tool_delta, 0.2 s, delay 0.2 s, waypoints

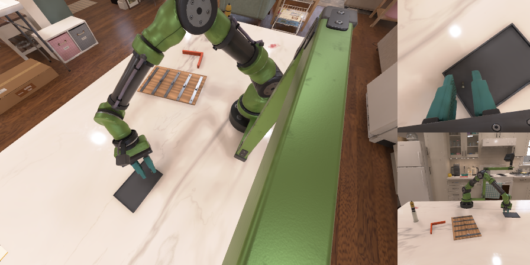R -175 490 130, 26 87 -43, -86 0 -51, 26. Camera 530, 0 87 50, 100 0 0

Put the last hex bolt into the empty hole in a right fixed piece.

R499498504494500511492
